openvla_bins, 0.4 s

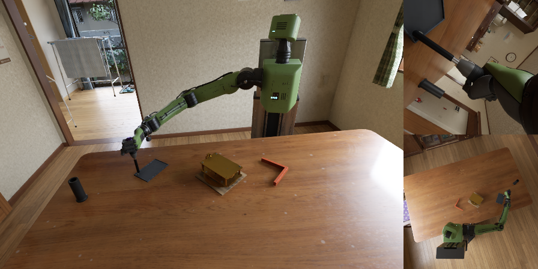R -377 67 942, -88 32 -35, 46 46 -76, 0, tips 35 64 103, 20 37 68, 6 36 68, -10 33 62. Base. Camera 1440, -6 -86 -51

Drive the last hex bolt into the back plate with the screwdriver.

131 130 124 128 131 131 0 128 128 128 128 128 128 128 128 128 128 128 128 128 128 128
